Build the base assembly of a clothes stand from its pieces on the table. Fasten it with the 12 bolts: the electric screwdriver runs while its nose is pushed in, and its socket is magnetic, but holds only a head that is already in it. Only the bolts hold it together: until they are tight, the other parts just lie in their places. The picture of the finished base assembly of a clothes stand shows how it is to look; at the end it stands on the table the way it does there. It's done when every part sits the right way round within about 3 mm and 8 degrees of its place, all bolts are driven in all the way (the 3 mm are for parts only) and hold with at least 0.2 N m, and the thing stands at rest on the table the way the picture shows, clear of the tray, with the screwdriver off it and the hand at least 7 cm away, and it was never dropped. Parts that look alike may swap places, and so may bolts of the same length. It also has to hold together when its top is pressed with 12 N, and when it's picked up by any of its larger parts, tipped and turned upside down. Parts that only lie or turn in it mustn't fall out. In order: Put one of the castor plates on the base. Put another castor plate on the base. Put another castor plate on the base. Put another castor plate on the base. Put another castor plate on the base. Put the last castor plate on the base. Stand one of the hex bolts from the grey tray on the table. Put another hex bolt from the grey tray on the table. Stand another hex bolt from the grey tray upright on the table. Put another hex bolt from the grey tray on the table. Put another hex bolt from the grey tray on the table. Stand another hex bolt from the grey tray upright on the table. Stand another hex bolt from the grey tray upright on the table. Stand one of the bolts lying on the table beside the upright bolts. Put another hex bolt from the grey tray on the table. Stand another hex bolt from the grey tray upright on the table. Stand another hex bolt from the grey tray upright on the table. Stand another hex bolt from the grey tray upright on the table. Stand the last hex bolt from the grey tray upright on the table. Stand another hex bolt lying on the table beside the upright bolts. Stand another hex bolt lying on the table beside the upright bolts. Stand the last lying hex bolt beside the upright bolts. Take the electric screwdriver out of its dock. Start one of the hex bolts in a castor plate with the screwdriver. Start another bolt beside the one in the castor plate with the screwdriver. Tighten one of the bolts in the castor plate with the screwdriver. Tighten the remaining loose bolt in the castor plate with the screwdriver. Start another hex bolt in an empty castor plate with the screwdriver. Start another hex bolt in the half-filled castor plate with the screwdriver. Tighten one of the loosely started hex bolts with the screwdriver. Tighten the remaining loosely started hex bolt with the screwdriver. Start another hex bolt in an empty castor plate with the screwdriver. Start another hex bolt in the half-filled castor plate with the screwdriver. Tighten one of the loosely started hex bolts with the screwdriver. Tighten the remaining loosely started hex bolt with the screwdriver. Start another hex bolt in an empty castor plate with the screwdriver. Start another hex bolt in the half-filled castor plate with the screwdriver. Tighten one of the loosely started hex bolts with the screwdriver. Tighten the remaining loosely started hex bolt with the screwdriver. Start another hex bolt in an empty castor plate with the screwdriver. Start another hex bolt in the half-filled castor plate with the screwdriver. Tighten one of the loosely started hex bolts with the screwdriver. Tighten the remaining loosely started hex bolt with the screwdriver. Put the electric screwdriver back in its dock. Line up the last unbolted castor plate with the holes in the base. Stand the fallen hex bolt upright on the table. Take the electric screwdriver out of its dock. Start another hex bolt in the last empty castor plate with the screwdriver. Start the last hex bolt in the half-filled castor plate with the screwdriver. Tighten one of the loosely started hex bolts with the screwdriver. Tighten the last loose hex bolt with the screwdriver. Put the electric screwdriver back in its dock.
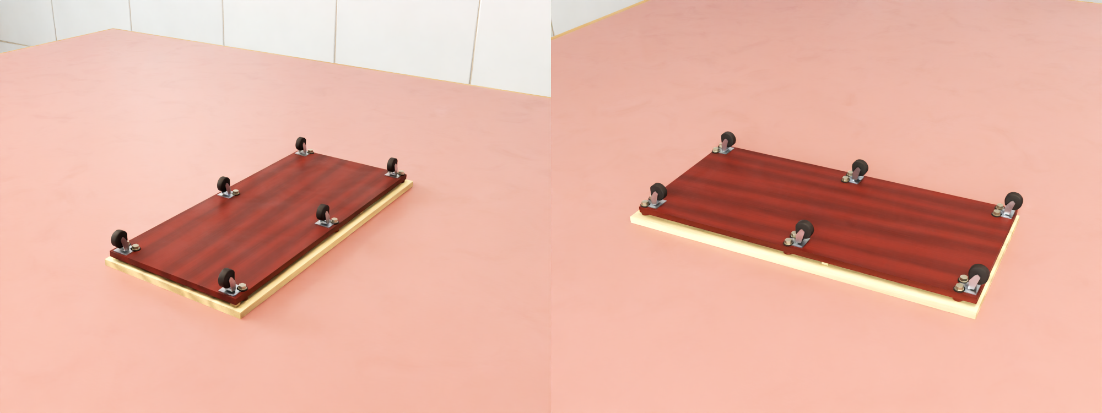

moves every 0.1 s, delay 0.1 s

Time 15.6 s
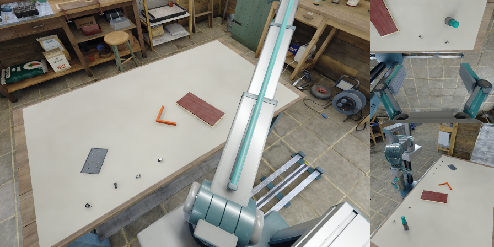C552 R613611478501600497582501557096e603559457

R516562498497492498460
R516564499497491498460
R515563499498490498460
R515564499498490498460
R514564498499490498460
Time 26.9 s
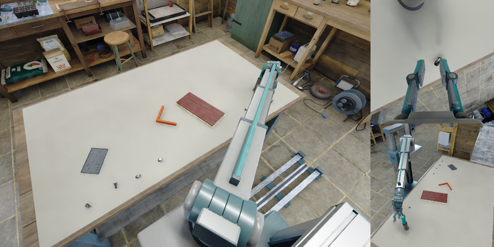C552 R640710474527596504595473518028e614651450

R504501497522542506500
R504501497522542507500
R503501498522541508500
R503500498522541509500
R503501498521541510500
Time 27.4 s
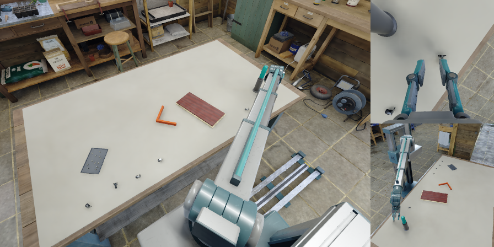C552 R641710473525595519589485457028e615652442

R503501498521541512500
R503501498521540513500
R503501498521540513500
R503500497521540514500
R503500498521540515500
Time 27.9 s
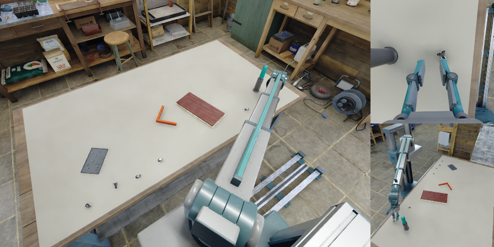C552 R643711473525592532553515416028e616654434

R504500498521539516500
R504500498521539517500
R504501498521538518500
R504501498521538518500
R504501498521537519500
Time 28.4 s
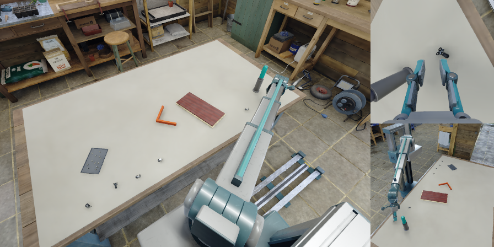C552 R644711472525586544498546411028e617657427

R503500498521537520500
R503500498521537521500
R503501497521537521500
R504501497521536522500
R504502498522535523500
